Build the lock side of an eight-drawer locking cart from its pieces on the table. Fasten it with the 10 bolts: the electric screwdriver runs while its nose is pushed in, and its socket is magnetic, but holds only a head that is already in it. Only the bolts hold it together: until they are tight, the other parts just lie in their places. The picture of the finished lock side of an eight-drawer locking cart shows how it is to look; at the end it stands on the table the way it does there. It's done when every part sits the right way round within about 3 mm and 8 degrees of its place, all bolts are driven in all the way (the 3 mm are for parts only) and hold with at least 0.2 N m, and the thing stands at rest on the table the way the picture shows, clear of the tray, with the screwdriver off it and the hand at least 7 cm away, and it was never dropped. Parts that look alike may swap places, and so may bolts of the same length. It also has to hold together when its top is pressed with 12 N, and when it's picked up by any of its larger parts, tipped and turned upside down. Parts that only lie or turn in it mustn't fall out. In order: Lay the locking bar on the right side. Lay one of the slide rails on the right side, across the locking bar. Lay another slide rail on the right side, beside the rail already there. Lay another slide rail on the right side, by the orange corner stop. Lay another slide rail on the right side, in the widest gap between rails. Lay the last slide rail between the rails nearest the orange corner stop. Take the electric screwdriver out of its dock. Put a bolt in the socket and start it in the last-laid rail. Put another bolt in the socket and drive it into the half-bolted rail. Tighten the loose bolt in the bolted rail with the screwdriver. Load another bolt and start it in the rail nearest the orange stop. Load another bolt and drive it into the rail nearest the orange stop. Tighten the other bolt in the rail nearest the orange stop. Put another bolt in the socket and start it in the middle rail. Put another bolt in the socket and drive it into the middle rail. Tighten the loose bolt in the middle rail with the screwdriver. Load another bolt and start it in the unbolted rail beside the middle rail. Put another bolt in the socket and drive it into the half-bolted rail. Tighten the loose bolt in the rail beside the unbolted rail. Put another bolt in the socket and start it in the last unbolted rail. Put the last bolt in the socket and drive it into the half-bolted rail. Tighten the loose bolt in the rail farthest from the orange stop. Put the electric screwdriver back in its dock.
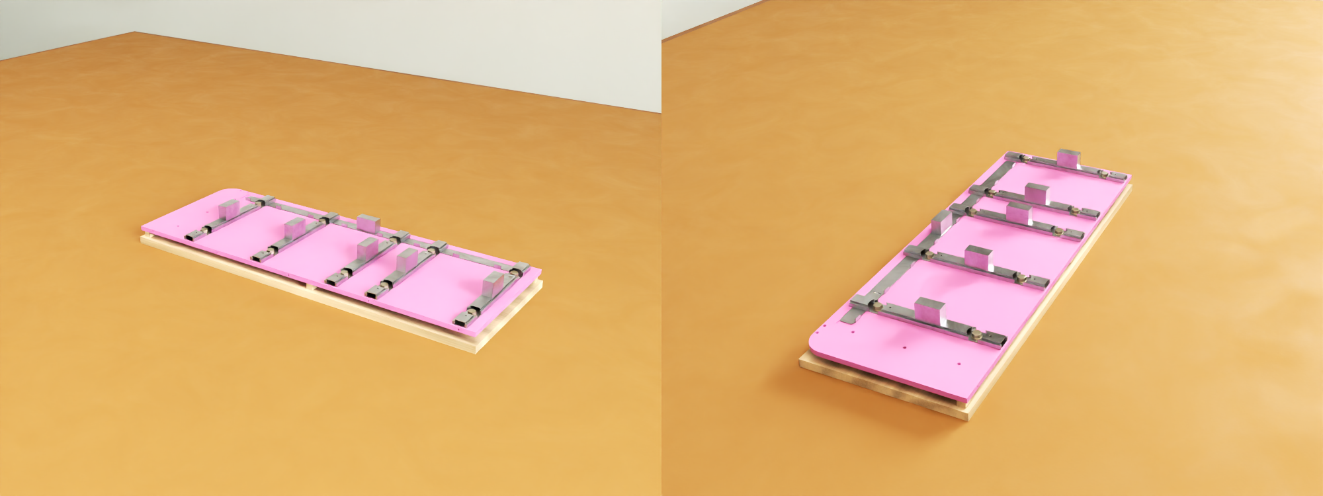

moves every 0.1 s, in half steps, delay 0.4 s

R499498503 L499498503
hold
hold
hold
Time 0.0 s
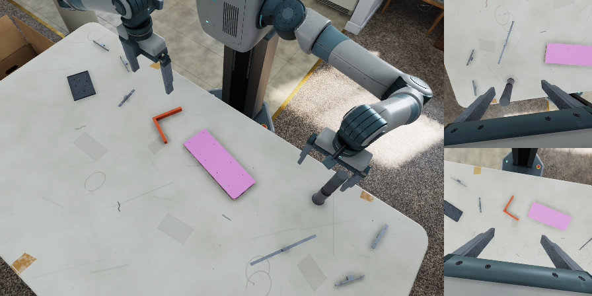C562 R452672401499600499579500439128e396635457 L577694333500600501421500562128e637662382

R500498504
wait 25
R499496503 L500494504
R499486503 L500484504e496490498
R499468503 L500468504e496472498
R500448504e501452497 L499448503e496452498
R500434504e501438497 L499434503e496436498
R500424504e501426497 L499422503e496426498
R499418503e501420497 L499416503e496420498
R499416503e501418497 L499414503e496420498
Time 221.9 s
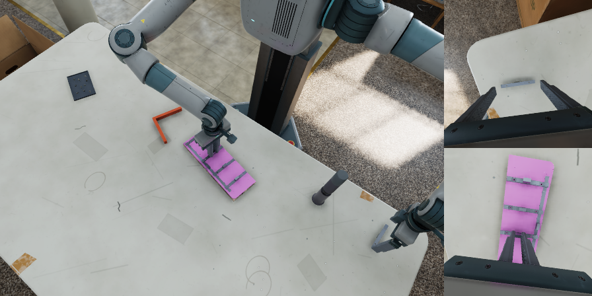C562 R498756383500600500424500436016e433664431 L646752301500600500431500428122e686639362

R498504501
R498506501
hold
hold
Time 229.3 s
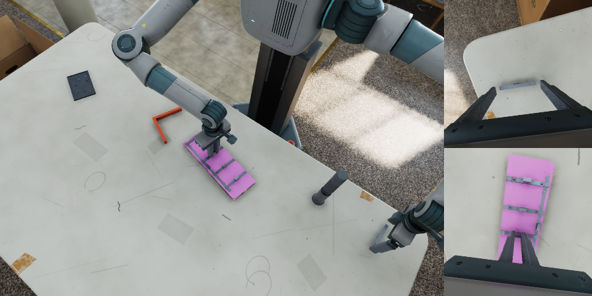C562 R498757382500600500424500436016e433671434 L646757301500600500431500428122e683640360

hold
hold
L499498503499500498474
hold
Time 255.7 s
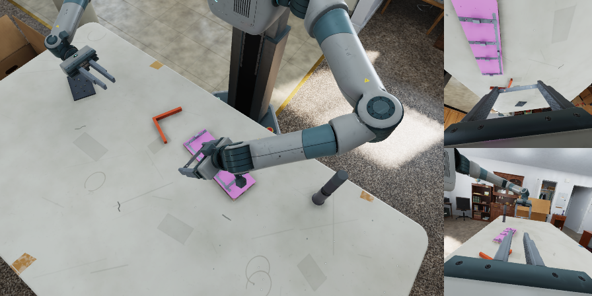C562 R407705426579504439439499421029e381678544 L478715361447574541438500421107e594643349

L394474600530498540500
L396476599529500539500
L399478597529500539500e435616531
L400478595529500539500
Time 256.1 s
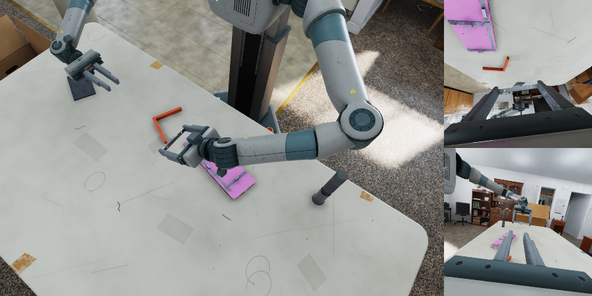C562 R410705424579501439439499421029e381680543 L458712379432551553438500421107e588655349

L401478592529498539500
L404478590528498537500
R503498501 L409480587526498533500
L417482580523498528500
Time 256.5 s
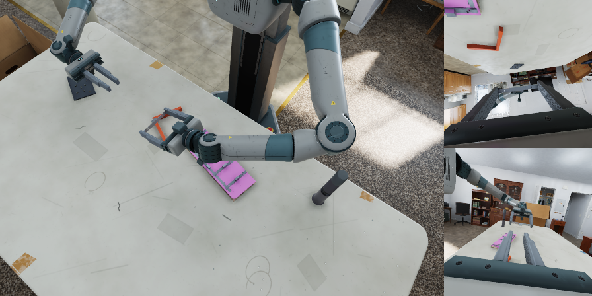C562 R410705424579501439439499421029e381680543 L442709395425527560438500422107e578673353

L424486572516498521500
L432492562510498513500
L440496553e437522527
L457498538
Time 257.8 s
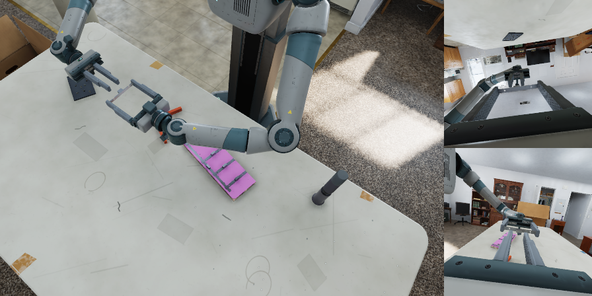C562 R410705424579501439439499421029e381680543 L416705417421500561439500421107e554698369

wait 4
R505498497
R509498492499500498500
R518498483
R524498477500500496500
R529498474
R530498476
R529498479
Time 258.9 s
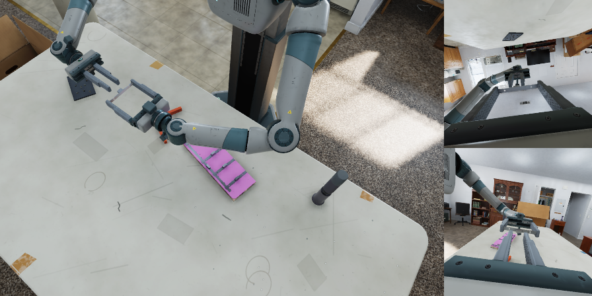C562 R411705423579500439439499421029e382680542 L416705417421500561439500421107e554698369

R525498483
R521498488
R515498494
R510498497
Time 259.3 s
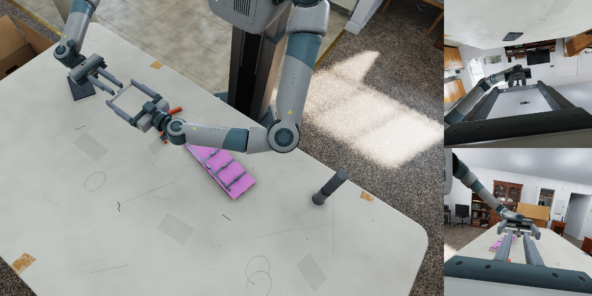C562 R414705419579499439439500421029e382683539 L416705417421500561439500421107e554698369

hold
hold
R503498501500500500470
hold
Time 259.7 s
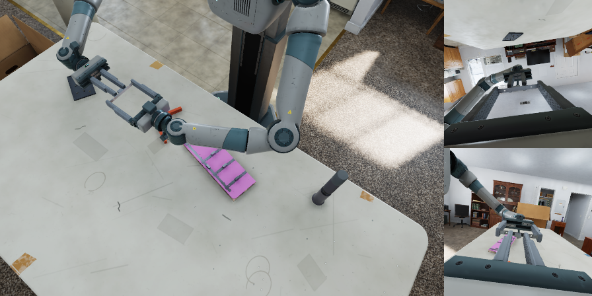C562 R417705418579499439439500421029e382683539 L416705417421500561439500421107e554698369

hold
hold
hold
hold
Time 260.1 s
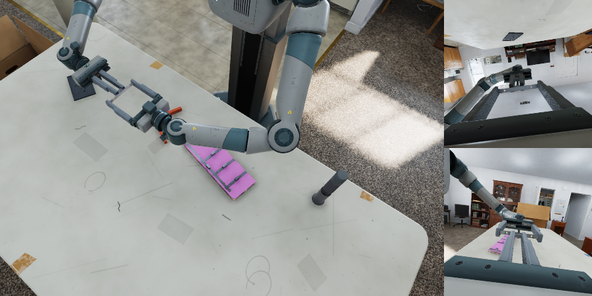C562 R417705418579499439439500421016e382683539 L416705417421500561439500421107e554698369

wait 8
L503498501500500500517
hold
hold
hold
hold
hold
hold
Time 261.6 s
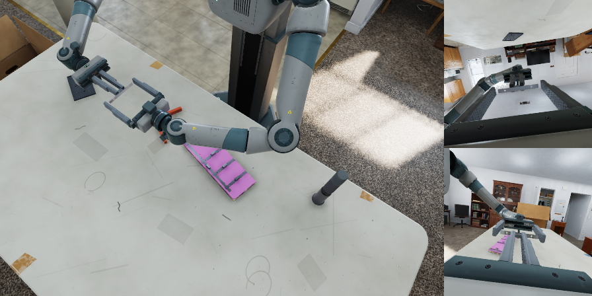C562 R417705417579499439439500421016e382683539 L416705417421500561439500421124e554698369

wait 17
L510498497
L519498489
R493496508 L536498475
R480498518 L552496463
R478502522502500503500 L570496453495500499500
R488508519507500508500 L582496450488500495500
R520520502516500516500 L597496451480502489500
R554532485526500524500e480464493 L606494452472502484460
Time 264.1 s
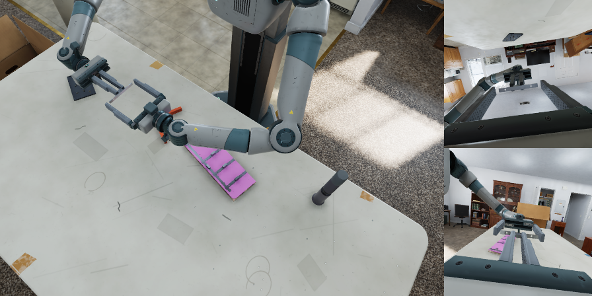C562 R416705418579499439439500421016e382683539 L420705414421501561439500421124e559698368

R587542466533500534500 L617494451466504481460
R607550457539502540500 L623494450463504480460e597370440
R614554453541502543500 L629496447462506478486
R614556453542504545500 L633496446461506476500
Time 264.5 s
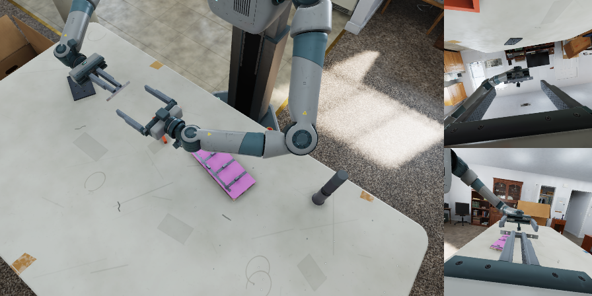C562 R415707420579506439439501421016e381680541 L432705407421508561439497421124e572689361

R610554455542504545500 L632494449461508476500
R605550458541504543500e474396355 L629492451463508475500
R600546461540504542500 L623492452464508477500
R597544465537504541500 L618494453466508478500
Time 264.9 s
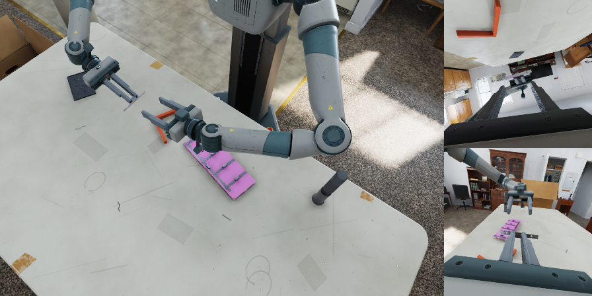C562 R434717412574538444438506422016e376671532 L454705398425531558436487424070e588669353

R596544466537506541500 L618498453466510478500
R598548466538506543500 L621498449466510478500
R601550463539508544500 L627496448464512474500e573438523
R604548461540508546500 L631494447464512474500
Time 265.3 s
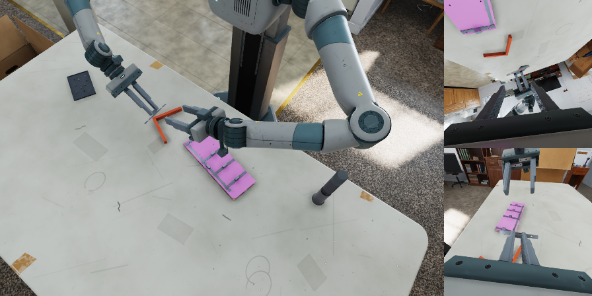C562 R451725405561565454435508425016e373655508 L474703390432551552432480430070e603652352

R607544457540510549500 L633492446463514473500
R609546460540510549500 L634492448465514472500
R607544461538510550500 L633488446465516472500
R600542465536508546500 L633488446465516472500
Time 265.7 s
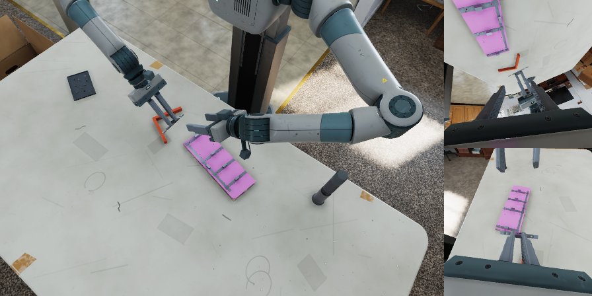C562 R465733400545583467431509428016e383644476 L491703382440566546426477437070e616642356

R588540468531506542500 L635486445467516471500
R569542479523504533500 L635488443466516469500
R548546486516504523500 L635486443468516468500
R527550494 L633486442468518468500
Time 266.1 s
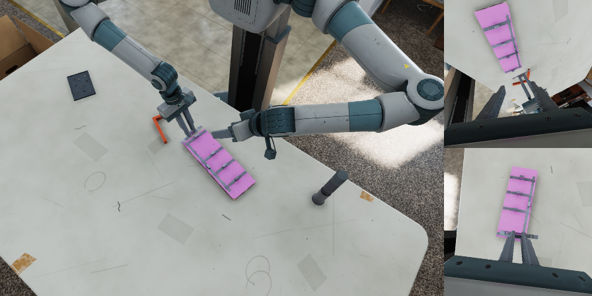C562 R482741393520597486426505433016e408642445 L512702373454582535418477447070e628636362

R511548498503502505500 L631484443469518467500
R503538501 L634482444469518467500
R499522503 L635482445472518468500
L636482444476516470500
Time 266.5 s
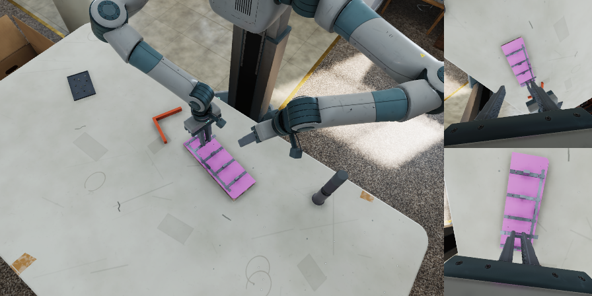C562 R493749389501600500424500436016e428645432 L537700363472594520410483460070e637633368

L634484444481514474500e547506545
R501500502e504498495 L631488443485510481500
L628492445489506485500
L626496446
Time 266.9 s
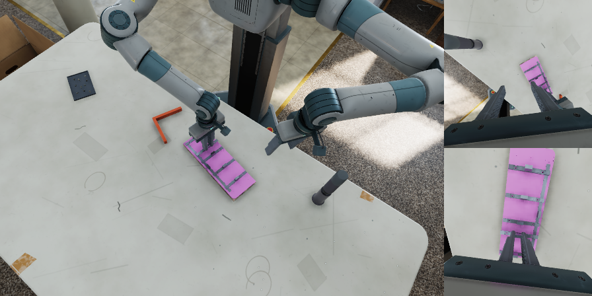C562 R493754389500600500423500436016e430649431 L558698353490599507405492470070e645632375

L623496450497502495500e546510556
L610496455
L593496465
L567496475
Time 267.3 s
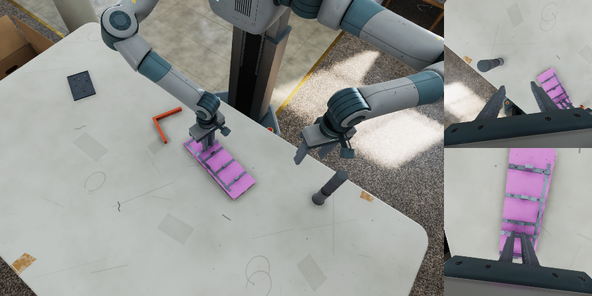C562 R493754389500600500423500436016e430648431 L579697344499600501403499475070e654633384

L543498487
hold
L509498499
R499498503
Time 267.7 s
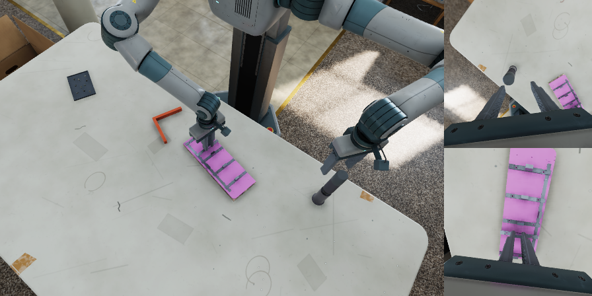C562 R493754389500600500423500436016e430649431 L595696337499600500403499475070e660634392

hold
hold
hold
hold
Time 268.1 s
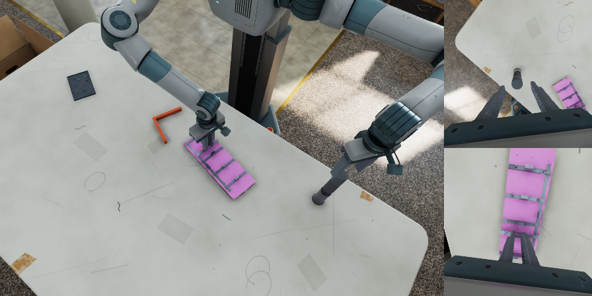C562 R493754389500600500423500436016e430649431 L597697336499600500403499475070e661634393

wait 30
R499500503
R499502503
R499504503
R499504503
R499504503
R497504502
R497504502
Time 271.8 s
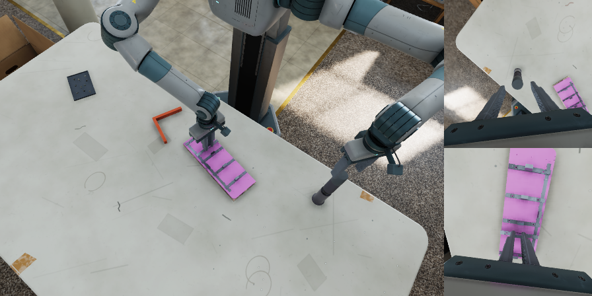C562 R493755389500600500423500436016e430649431 L597697336500600500403500475070e661634393

R497504502
R499504503
R499504503
R499506503
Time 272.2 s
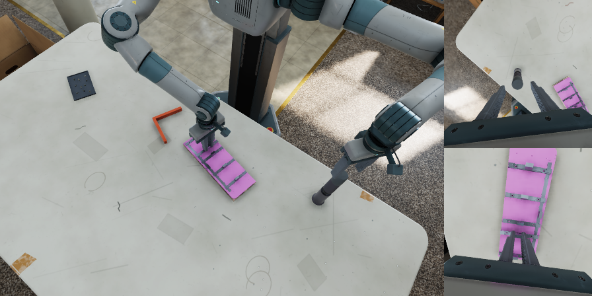C562 R493756389500600500423500436016e430650431 L597697336500600500403500475070e661634393

hold
R497506502
hold
R497506502
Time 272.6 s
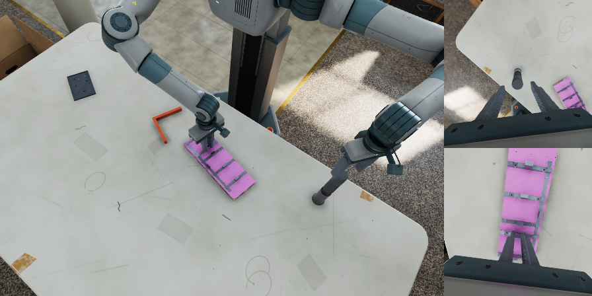C562 R493757389500600500423500436016e430650431 L597697336500600500403500475070e661634393

hold
L499498503
hold
R499504503
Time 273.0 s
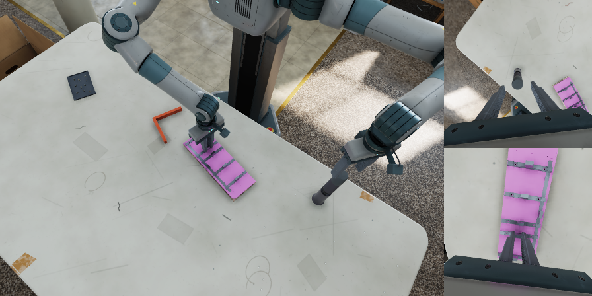C562 R493757389500600500423500436016e430651431 L598696336500600500403500475070e661634393

hold
R499502503
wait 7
Re486564520
hold
hold
R497502502
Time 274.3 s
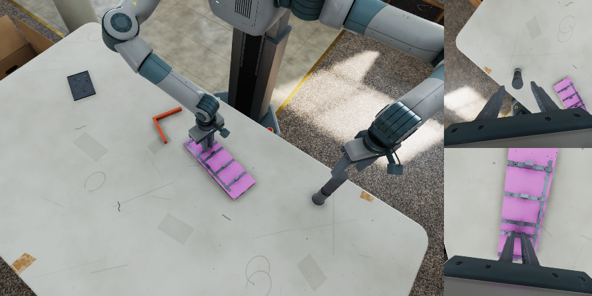C562 R493757389500600500423500436016e430651431 L598697336500600500403500475070e661634393

hold
hold
hold
hold
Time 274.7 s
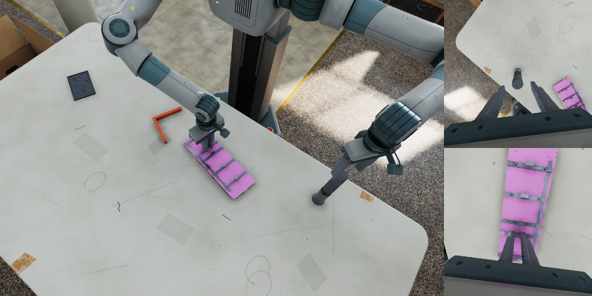C562 R493757389500600500423500436016e427658434 L597696336500600500403500475070e661635393

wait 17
R499498503
R502496503
hold
R502498503
hold
R499500503
hold
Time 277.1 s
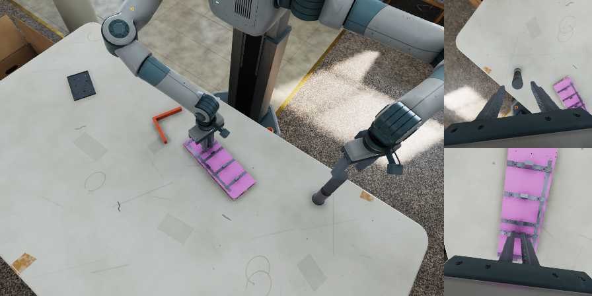C562 R493757389500600500423500436016e427658434 L597697336500600500403500475070e661635393

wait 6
R499498503
hold
hold
R498500504
hold
hold
R499500503
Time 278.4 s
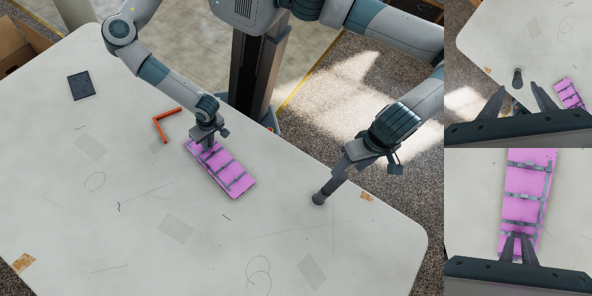C562 R493757389500600500423500436016e427658434 L598697336500600500403500475070e661635393

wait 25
R499500503500500500515
R499500503500500500509
hold
hold
hold
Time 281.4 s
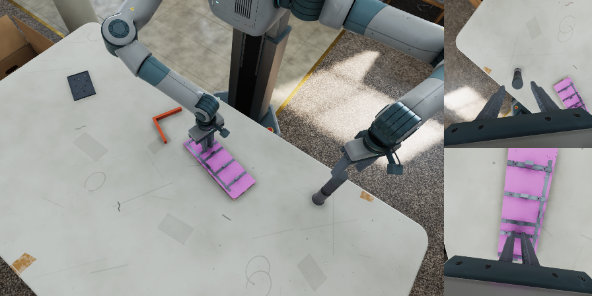C562 R493757389500600500423500436031e427658434 L598697336500600500403500475070e661635393

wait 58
R501490502 L500504504
R501480502 L501514506
R501456502 L504530507
R498440504 L506546506
R484440512 L503562505
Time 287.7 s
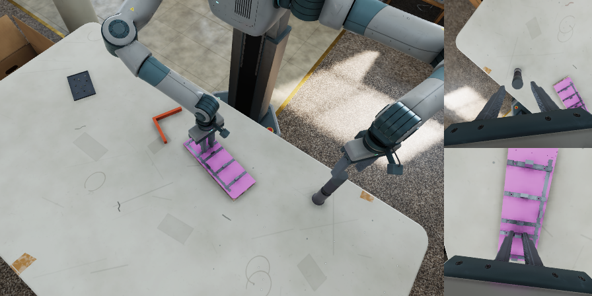C562 R493757389500600500423500436025e427658434 L597697336500600500403500475070e661635393

R466454522500500500483 L500578504
R439474538500498500500 L498596504
R416484551500496500500 L498608504
R398490563 L499612503
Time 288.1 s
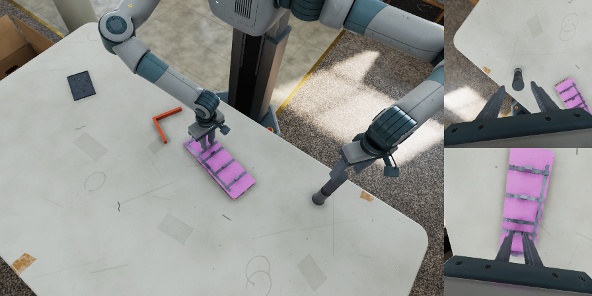C562 R492750389500600500423500436025e425653434 L598703337500600500403500475070e661635394

R389492571500496500500 L502606503
R385492573500496500500e406476577 L500590504
R383492574500494500500 L499570503e487508482
R382492572 L499548503
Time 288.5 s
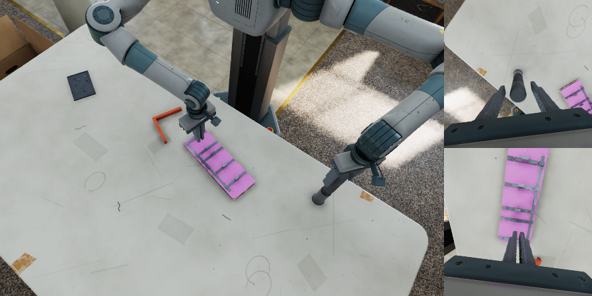C562 R481746396500600499424500435007e414650441 L598720337500600501403500475070e660635392

R381494573503494501500 L501532502
R381494573 L499518503
R381494573503494501500e426476600
R381494573 L499504503
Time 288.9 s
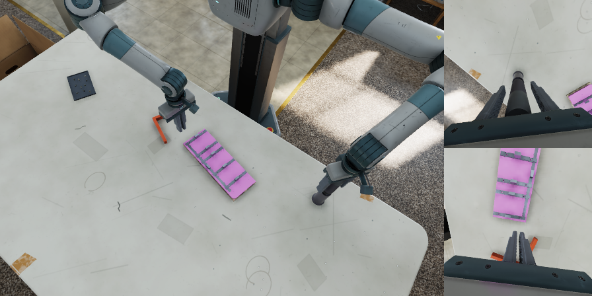C562 R462745407500600499426499433007e398646454 L598733337500600500403500475070e658636390

R380492572500494500500
R382490572
R382490572500494500500e448474613 L501500502500500500460
R383490574 L501500502500500500460e499506498
